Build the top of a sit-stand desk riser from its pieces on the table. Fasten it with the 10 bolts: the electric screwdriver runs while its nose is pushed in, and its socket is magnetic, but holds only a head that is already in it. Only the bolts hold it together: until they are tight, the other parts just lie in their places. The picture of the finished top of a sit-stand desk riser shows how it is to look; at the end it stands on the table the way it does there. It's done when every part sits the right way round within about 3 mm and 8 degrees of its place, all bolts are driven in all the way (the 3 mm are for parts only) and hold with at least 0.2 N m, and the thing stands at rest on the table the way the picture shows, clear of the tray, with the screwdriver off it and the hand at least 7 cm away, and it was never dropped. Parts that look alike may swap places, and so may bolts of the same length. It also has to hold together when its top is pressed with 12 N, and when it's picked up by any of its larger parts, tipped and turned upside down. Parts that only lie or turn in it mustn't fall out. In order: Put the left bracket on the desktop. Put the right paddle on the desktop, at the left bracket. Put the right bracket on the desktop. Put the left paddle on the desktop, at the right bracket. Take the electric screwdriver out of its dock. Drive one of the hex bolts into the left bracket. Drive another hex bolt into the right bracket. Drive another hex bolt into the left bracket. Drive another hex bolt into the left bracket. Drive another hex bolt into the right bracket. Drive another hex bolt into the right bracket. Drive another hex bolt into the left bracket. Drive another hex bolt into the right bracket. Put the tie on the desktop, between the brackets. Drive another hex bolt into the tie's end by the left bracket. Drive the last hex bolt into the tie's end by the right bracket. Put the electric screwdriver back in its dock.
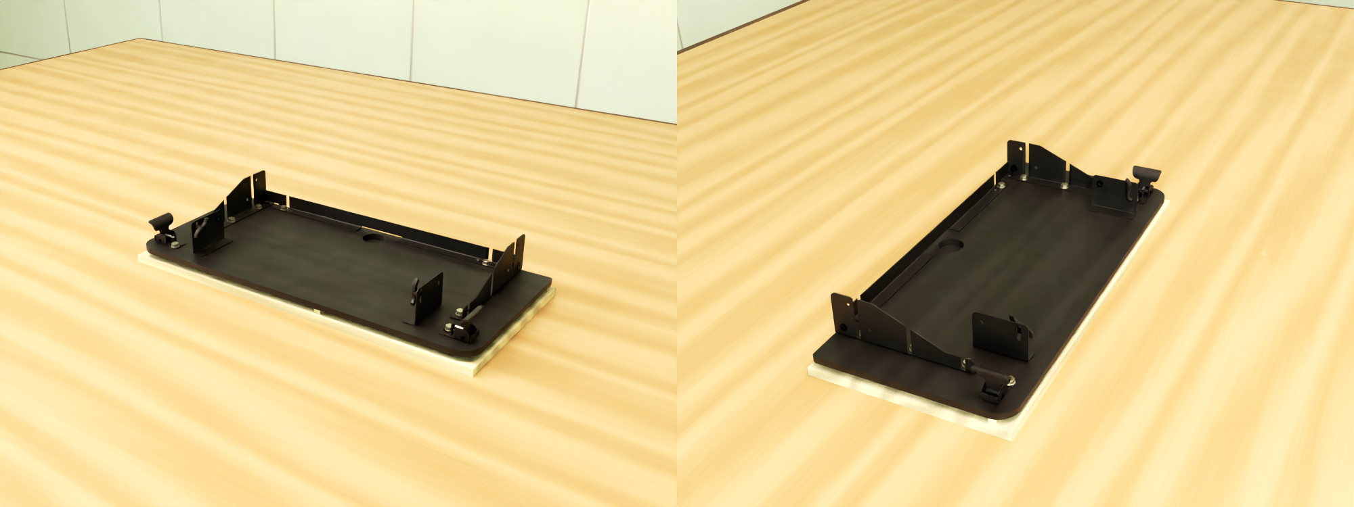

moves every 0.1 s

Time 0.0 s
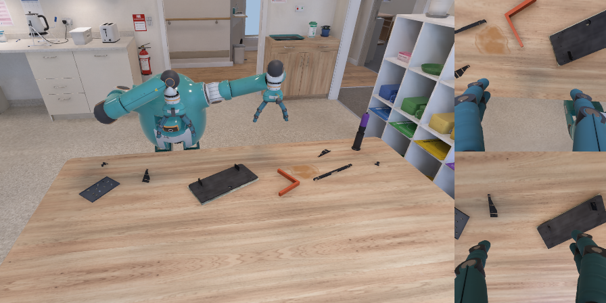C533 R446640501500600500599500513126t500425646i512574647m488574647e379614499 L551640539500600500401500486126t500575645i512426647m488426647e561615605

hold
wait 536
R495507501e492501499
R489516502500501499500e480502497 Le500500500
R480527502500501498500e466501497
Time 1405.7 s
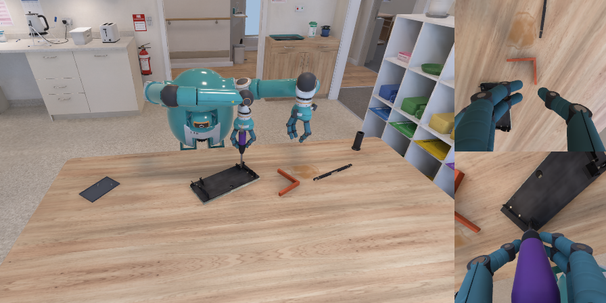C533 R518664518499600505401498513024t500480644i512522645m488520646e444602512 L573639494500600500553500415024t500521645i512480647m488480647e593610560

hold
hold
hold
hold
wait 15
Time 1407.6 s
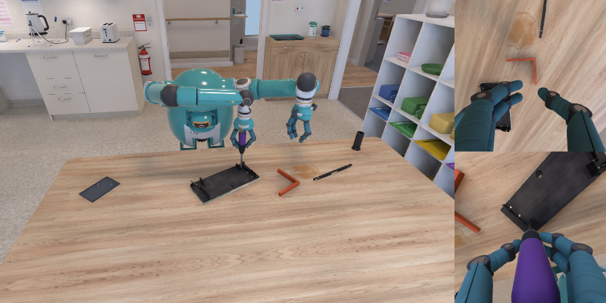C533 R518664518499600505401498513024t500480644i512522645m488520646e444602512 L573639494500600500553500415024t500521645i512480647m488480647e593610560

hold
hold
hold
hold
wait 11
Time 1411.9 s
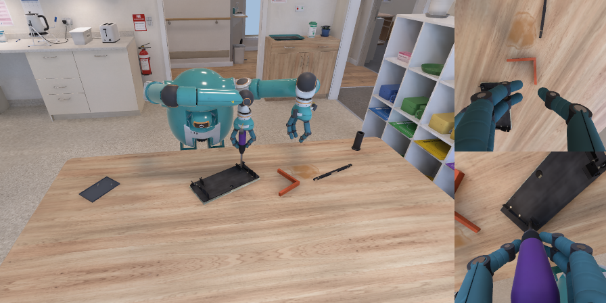C533 R518664518499600505401498513024t500480644i512522645m488520646e444602512 L573639494500600500553500415024t500521645i512480647m488480647e593610560

hold
hold
hold
hold
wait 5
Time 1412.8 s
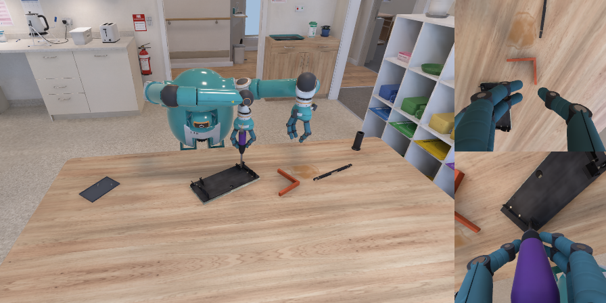C533 R518664518499600505401498513024t500480644i512522645m488520646e444602512 L573639494500600500553500415024t500521645i512480647m488480647e593610560

hold
hold
hold
hold
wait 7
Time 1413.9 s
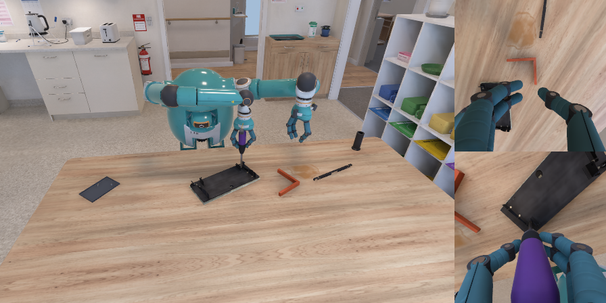C533 R518664518499600505401498513024t500480644i512522645m488520646e444602512 L573639494500600500553500415024t500521645i512480647m488480647e593610560

hold
hold
hold
hold
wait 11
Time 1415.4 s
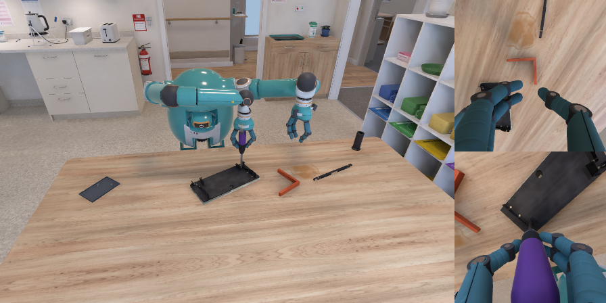C533 R518664518499600505401498513024t500480644i512522645m488520646e444602512 L573639494500600500553500415024t500521645i512480647m488480647e593610560

hold
hold
hold
hold
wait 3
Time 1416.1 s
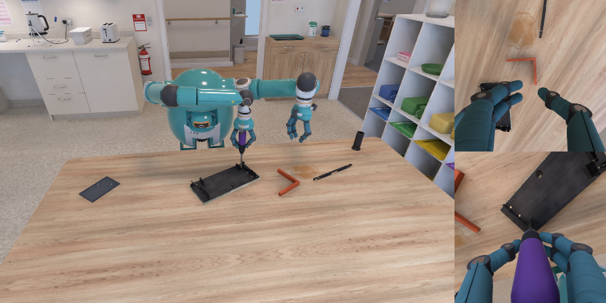C533 R518664518499600505401498513024t500480644i512522645m488520646e444602512 L573639494500600500553500415024t500521645i512480647m488480647e593610560

hold
hold
hold
hold
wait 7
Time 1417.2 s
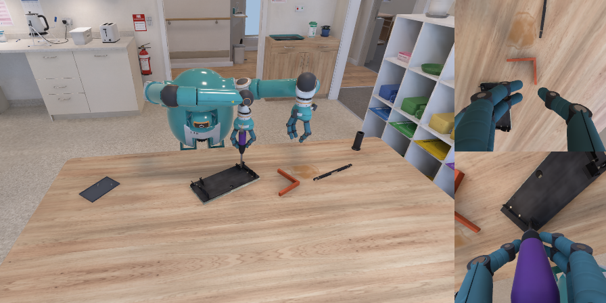C533 R518664518499600505401498513024t500480644i512522645m488520646e444602512 L573639494500600500553500415024t500521645i512480647m488480647e593610560

hold
hold
hold
hold
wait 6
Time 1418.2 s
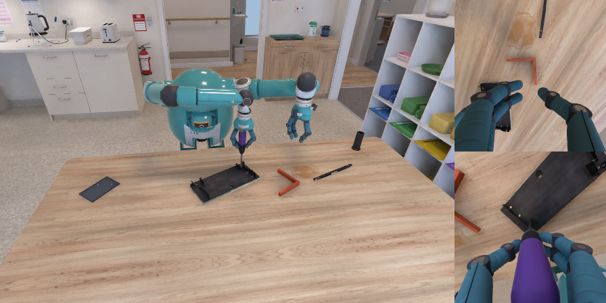C533 R518664518499600505401498513024t500480644i512522645m488520646e444602512 L573639494500600500553500415024t500521645i512480647m488480647e593610560

hold
hold
hold
hold
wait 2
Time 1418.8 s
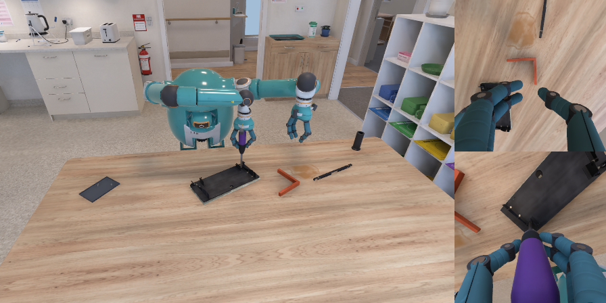C533 R518664518499600505401498513024t500480644i512522645m488520646e444602512 L573639494500600500553500415024t500521645i512480647m488480647e593610560

hold
hold
hold
hold
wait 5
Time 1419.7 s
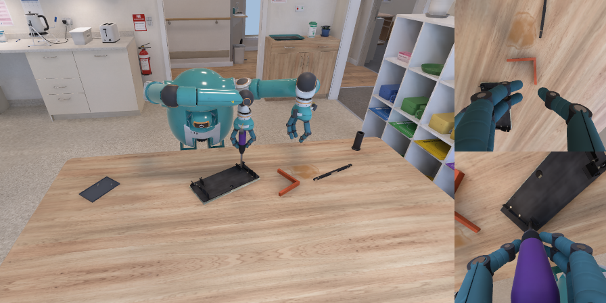C533 R518664518499600505401498513024t500480644i512522645m488520646e444602512 L573639494500600500553500415024t500521645i512480647m488480647e593610560

hold
hold
hold
hold
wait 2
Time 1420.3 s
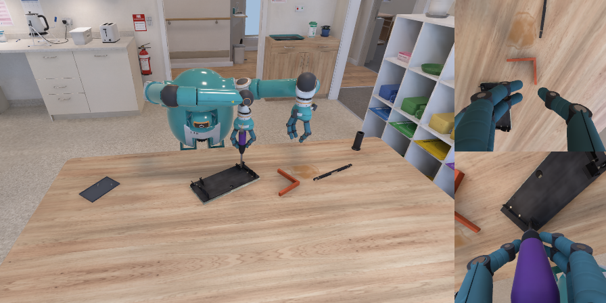C533 R518664518499600505401498513024t500480644i512522645m488520646e444602512 L573639494500600500553500415024t500521645i512480647m488480647e593610560

hold
hold
hold
hold
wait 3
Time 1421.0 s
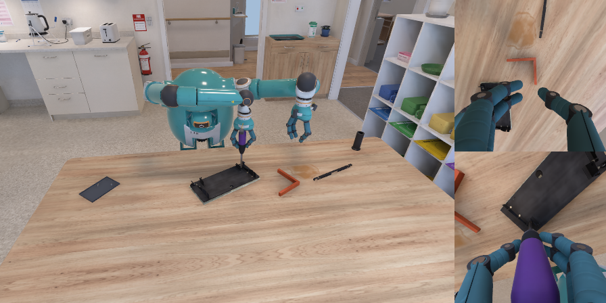C533 R518664518499600505401498513024t500480644i512522645m488520646e444602512 L573639494500600500553500415024t500521645i512480647m488480647e593610560

hold
hold
hold
hold
Ri500475489
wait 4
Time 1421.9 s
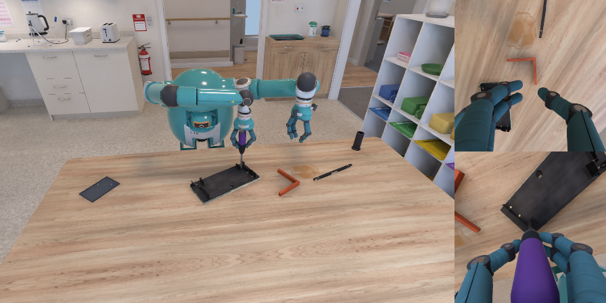C533 R518664518499600505401498513024t500480644i512522645m488520646e444602512 L573639494500600500553500415024t500521645i512480647m488480647e593610560

hold
hold
hold
hold
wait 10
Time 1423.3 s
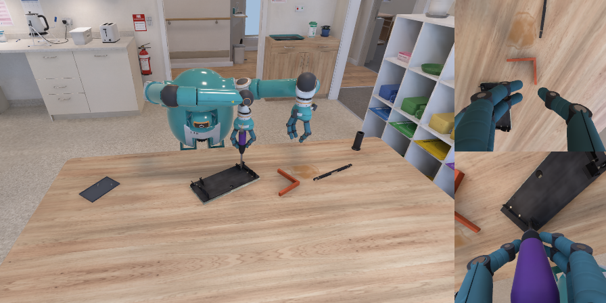C533 R518664518499600505401498513024t500480644i512522645m488520646e444602512 L573639494500600500553500415024t500521645i512480647m488480647e593610560

hold
hold
hold
hold
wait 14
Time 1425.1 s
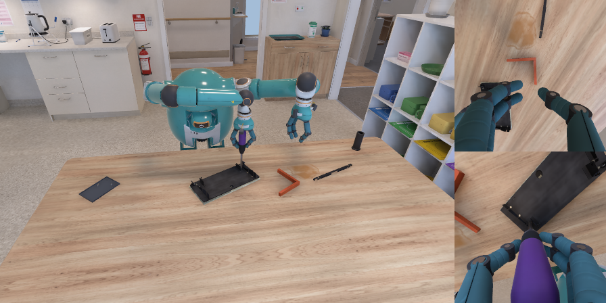C533 R518664518499600505401498513024t500480644i512522645m488520646e444602512 L573639494500600500553500415024t500521645i512480647m488480647e593610560

hold
hold
hold
hold
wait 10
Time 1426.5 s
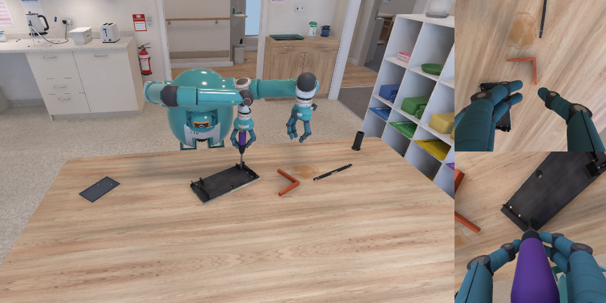C533 R518664518499600505401498513024t500480644i512522645m488520646e444602512 L573639494500600500553500415024t500521645i512480647m488480647e593610560

hold
hold
hold
hold
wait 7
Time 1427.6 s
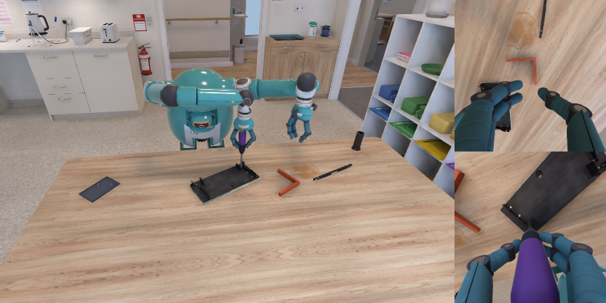C533 R518664518499600505401498513024t500480644i512522645m488520646e444602512 L573639494500600500553500415024t500521645i512480647m488480647e593610560

hold
hold
hold
hold
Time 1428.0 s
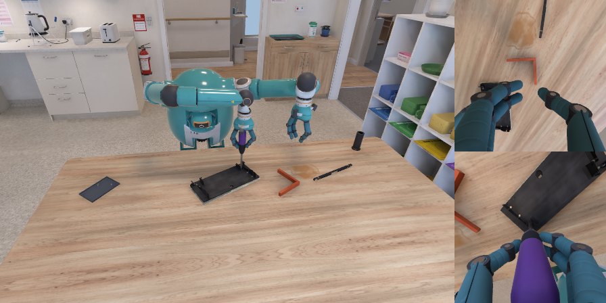C533 R518664518499600505401498513024t500480644i512522645m488520646e444602512 L573639494500600500553500415024t500521645i512480647m488480647e593610560

hold
hold
hold
hold
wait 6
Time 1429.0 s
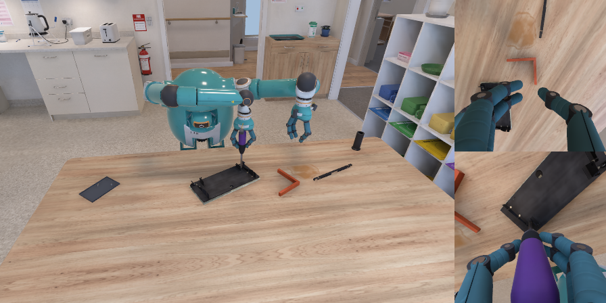C533 R518664518499600505401498513024t500480644i512522645m488520646e444602512 L573639494500600500553500415024t500521645i512480647m488480647e593610560

hold
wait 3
R501499501
R502500502499500500500
R504500504
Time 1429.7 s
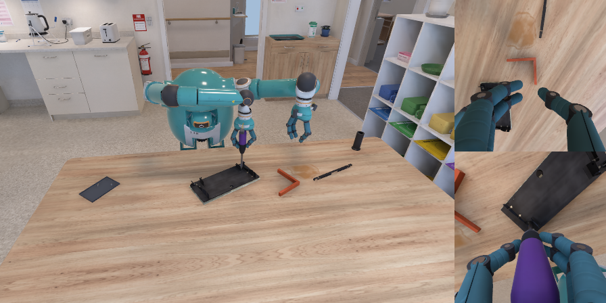C533 R518664519499600504401498513024t500480644i512522645m488520646e445602513 L573639494500600500553500415024t500521645i512480647m488480647e593610560

R504500505
R504500504
R503501503499500500500
R502502502e502497502
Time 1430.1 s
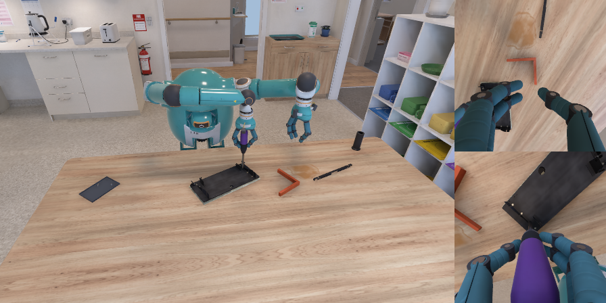C533 R520665521499600503401498513024t500480644i512522645m488520646e446602514 L573639494500600500553500415024t500521645i512480647m488480647e593610560

R500502501
R500503500
R499504500
R500501499
